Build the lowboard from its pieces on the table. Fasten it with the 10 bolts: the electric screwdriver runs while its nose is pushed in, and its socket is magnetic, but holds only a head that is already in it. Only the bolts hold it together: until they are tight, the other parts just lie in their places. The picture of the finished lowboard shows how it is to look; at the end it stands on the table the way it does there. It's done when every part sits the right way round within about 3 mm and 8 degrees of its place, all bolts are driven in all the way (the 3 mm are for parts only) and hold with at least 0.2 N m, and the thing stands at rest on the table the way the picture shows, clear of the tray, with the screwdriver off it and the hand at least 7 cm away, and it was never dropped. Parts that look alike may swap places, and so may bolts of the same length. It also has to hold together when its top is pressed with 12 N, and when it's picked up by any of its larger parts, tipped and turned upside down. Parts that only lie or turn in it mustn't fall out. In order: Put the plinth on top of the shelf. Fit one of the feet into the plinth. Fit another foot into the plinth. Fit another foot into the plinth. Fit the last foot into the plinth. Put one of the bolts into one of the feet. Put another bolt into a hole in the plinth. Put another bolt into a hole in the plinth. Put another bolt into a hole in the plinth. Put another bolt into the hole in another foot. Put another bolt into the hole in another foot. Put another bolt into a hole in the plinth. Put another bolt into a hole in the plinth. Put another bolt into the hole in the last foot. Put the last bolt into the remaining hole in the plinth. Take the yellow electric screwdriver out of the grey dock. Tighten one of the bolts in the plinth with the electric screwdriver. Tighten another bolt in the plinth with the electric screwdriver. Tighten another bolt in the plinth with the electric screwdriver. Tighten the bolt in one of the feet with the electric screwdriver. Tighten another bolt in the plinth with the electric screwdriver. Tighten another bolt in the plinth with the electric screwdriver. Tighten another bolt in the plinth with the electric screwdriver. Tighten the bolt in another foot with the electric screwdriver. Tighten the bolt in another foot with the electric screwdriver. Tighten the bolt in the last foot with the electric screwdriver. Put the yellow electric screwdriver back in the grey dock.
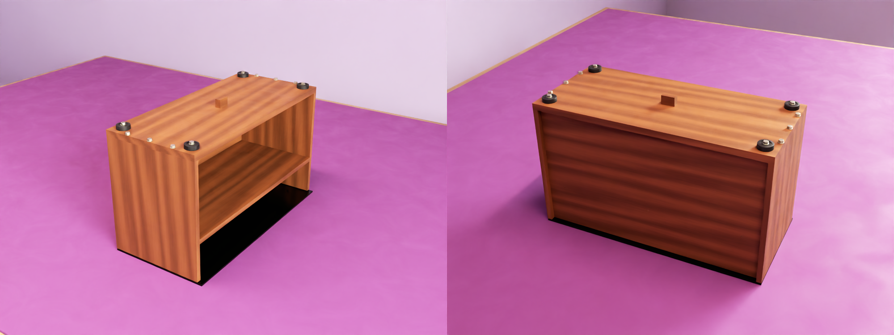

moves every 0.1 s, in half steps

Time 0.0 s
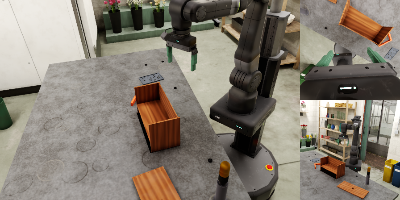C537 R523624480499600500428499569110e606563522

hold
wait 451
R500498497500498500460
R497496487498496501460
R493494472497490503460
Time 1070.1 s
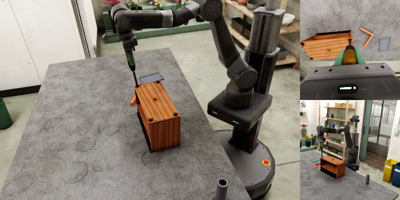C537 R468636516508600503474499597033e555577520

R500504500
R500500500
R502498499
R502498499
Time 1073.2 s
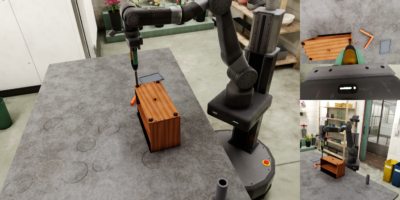C537 R471635517498600500474500597033e564572523

R504508499
R503508500
R503508500
R502508499
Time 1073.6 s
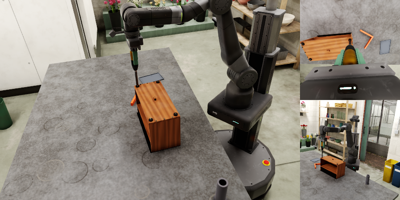C537 R471636517498600500474500597033e564572523

R502508499
R503508500
hold
R503510500
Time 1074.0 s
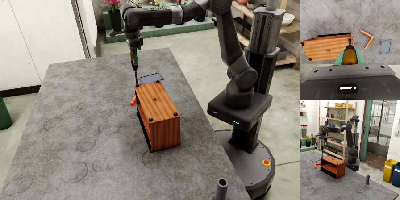C537 R471636517498600500474500597033e564572523

hold
R502508499
hold
R503508500
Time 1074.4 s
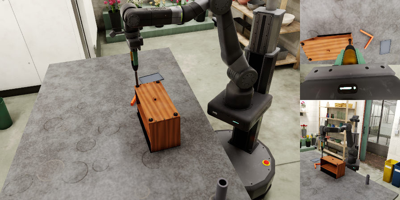C537 R471636517498600500474500597033e564572523

hold
hold
hold
hold
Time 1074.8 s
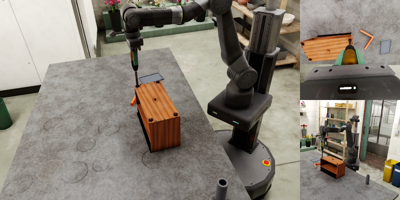C537 R471636517498600500474500597033e564572523

hold
hold
hold
hold
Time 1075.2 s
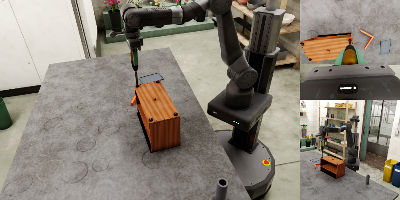C537 R471636517498600500474500597033e564572523

hold
hold
hold
hold
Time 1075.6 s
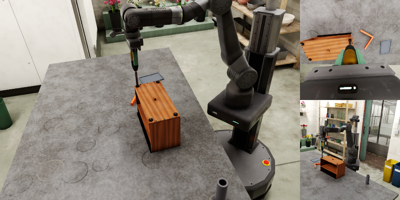C537 R471636517498600500474500597033e564572523

hold
hold
hold
hold
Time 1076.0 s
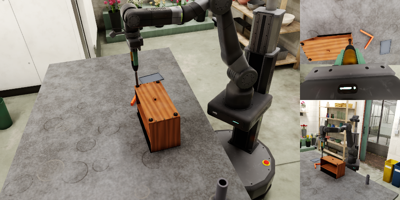C537 R471636517498600500474500597033e564572523

hold
hold
R503506500
hold
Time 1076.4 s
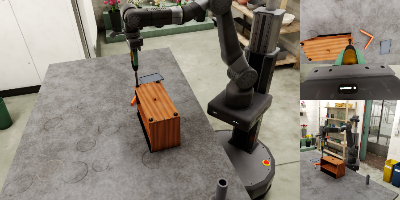C537 R471636517498600500474500597033e564572523

R503506500
R503506500
hold
hold
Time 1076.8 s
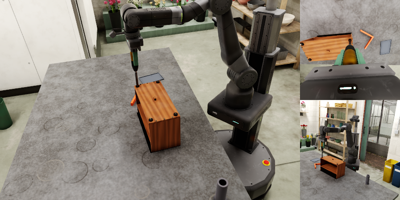C537 R471637517498600499474500597033e564572523

hold
R502506499
hold
hold
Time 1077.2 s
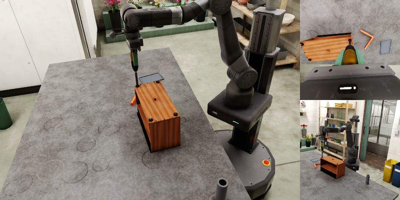C537 R471637517498600500474500597033e564572523

R503506497
hold
hold
R503506500
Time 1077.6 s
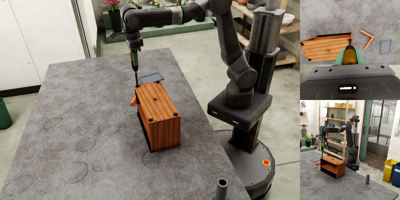C537 R471637517498600500474499597033e564572523

hold
R501506502
R503508500
hold
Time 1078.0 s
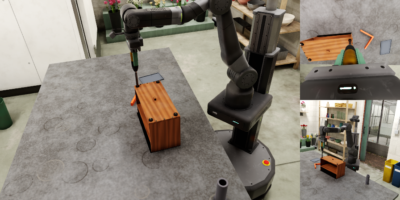C537 R471637517498600500474500597033e564572523

hold
R502508499
hold
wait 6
R503510500
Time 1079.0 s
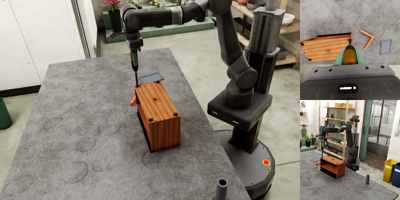C537 R471637517498600500474500597033e564572523

hold
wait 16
R503508500
R503500500
R503492500
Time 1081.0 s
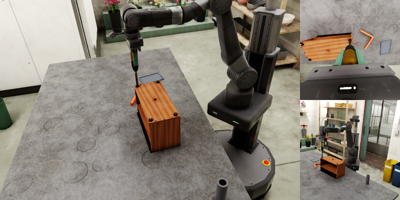C537 R471637517498600500474500597033e564572523

R503480497
R503474497
R504474499
hold
